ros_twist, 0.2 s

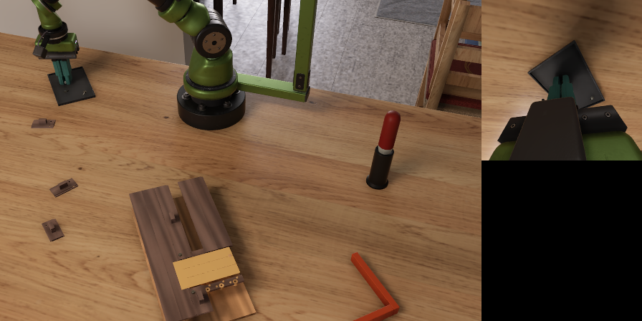R 8 -408 15, 0 0 -100, -33 94 0, 6. Camera 1050 395 856, -70 -21 -68, -29 96 1

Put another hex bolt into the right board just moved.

twist: {linear: {x: 0.000, y: 0.000, z: 0.000}, angular: {x: 0.00, y: 0.00, z: 0.00}}
gripper: {position: 0.021}
